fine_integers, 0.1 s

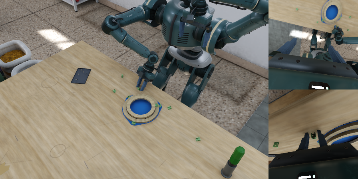R 340 -61 775, 46 -6 -88, 13 99 0, 29. L 285 207 1216, 0 0 -100, 0 -100 0, 110. Base. Camera 1043 619 1759, -48 -51 -72, -70 71 -3
34030,-6138,77531,1758,26507,-411,2935,28461,20710,121575,31399,-1,0,11000,0,0,0

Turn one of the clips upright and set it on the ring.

34035,-6132,77528,1762,26508,-403,35,28466,20709,121571,31400,-2,1,11000,0,0,0
